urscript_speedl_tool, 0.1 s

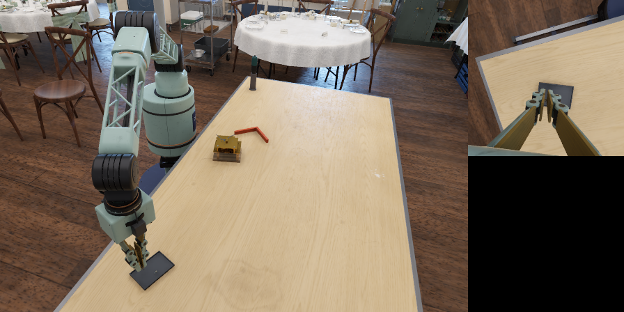R -262 800 554, -1 100 0, 67 1 74, 6. Base. Camera 867, 1 59 80, 100 -2 0

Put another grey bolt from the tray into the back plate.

speedl(in_tool([0.000, 0.000, 0.000, 0.00, 0.00, 0.00]), a=5)
rq_move(255)
set_base([0.000, 0.000, 0.00])
